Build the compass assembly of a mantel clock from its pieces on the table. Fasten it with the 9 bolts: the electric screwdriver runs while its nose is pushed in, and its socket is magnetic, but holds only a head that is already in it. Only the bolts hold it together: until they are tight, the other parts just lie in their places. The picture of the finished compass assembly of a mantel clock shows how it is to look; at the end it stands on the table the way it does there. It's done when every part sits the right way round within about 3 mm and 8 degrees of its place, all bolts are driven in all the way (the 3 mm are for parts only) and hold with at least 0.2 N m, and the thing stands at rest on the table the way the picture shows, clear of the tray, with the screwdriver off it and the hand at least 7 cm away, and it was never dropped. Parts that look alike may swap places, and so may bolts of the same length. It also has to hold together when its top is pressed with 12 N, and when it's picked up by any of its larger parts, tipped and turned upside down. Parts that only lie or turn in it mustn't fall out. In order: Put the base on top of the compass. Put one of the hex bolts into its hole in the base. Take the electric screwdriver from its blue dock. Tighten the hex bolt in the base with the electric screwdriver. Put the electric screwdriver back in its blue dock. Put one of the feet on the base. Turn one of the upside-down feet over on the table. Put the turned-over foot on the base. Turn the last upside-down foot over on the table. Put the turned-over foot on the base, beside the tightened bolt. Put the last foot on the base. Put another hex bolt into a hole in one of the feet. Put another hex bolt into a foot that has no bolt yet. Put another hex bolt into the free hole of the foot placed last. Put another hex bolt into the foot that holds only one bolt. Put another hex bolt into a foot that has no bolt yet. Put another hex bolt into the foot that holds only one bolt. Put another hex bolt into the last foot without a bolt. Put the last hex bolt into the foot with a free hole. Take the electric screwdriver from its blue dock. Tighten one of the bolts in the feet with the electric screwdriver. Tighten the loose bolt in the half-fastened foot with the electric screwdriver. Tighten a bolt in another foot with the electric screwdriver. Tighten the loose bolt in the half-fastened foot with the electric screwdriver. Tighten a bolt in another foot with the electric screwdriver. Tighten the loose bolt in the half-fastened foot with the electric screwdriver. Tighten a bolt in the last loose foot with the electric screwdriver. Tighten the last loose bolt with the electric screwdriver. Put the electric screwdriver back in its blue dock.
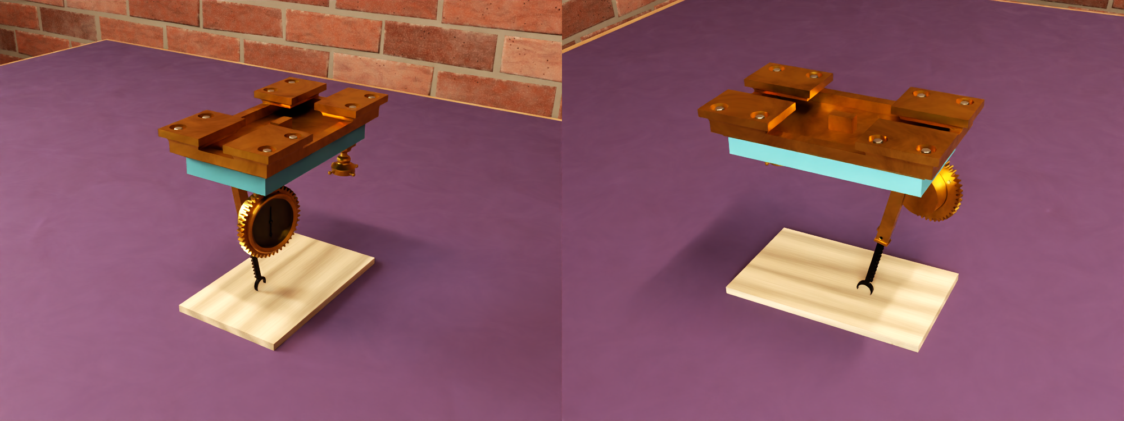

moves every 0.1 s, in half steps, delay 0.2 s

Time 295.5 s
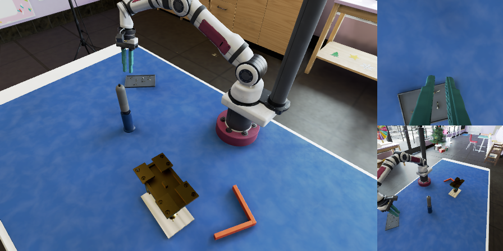C547 R432654478492598482403496522016

R480570577523500498500
R486566564520500498500
R491556549517500499500
R495540530
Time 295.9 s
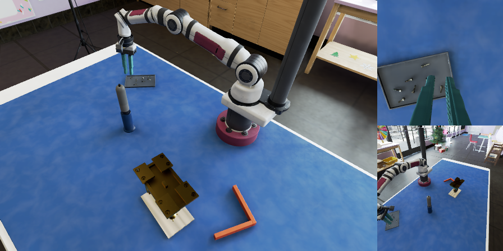C547 R429668493495600497402495522016

R498528515
R499516506503500499500
hold
hold
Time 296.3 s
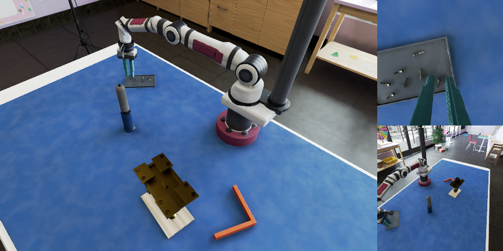C547 R428674497495600501402495522016

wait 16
R500502500
R501504498500502500495
R501504498
R501504498499502502500
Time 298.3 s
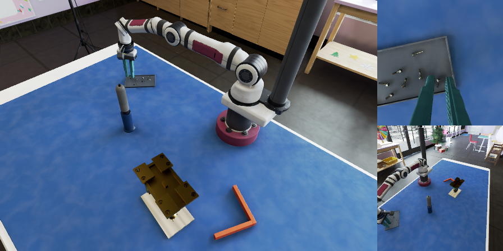C547 R428674497495600502402495522016

R500506500
R500506500
R501506498
R501506498
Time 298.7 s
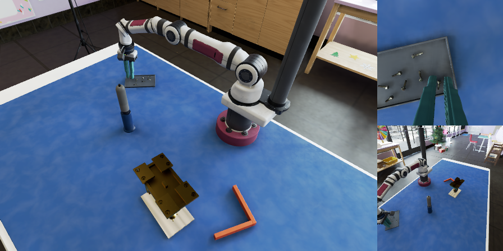C547 R428675497494600501403494523011

R500506500
R500506500
R500506500
R502506501
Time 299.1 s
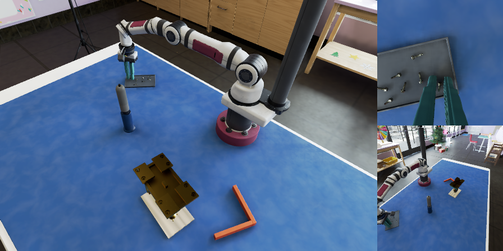C547 R428677497494600501403494523011

R502504501
R501504498
hold
hold
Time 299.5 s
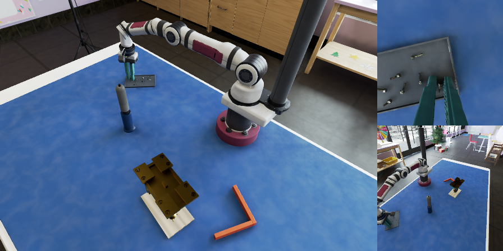C547 R428678497494600501403494523011

R501502498500500500489
hold
hold
hold
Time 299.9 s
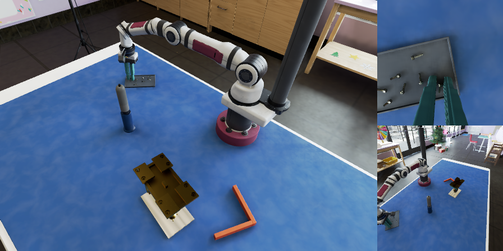C547 R429678497495600502403494523009

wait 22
R500498500
R498490499
R502476489497500501500
R507464478494500499500
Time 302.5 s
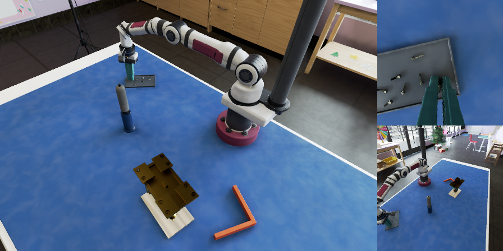C547 R428677496494600502403494523006

R515454457488498500500
R521446436484496499500
R529440416478494498500
R532438407473494497500
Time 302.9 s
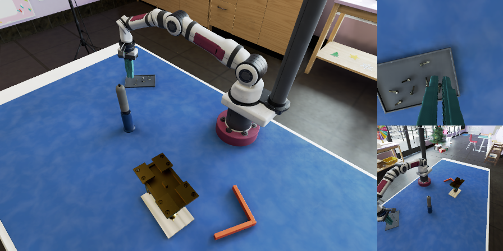C547 R431668488494600495403495522006

R534438404473494497500
R535440402473494497500
R535444402472494496500
R533448402472494496500
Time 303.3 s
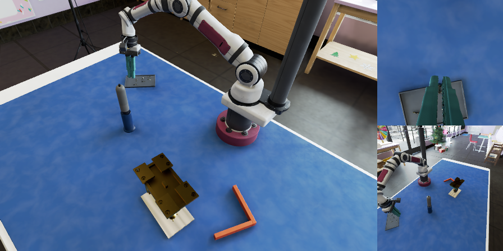C547 R438656469494598479402499519006

R530450403471494498500
R531450401472494499500
R534452401472492499500
R538456401471492498500
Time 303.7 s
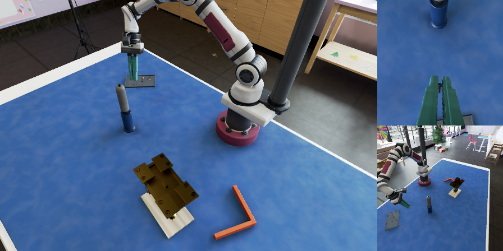C547 R444645449496592461401502515006

R539462399471492498500
R540466398471494498500
R539468397471494498500
R536470400471492498500
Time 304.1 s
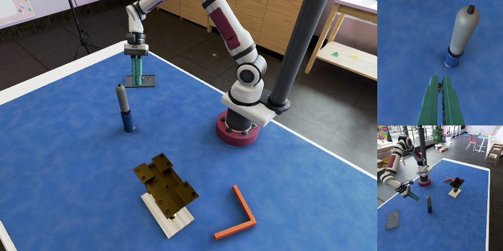C547 R453637429498583445401504509006

R536474400471492498500
R536478400471492498500
R537482398471494498500
R537486398469494500500
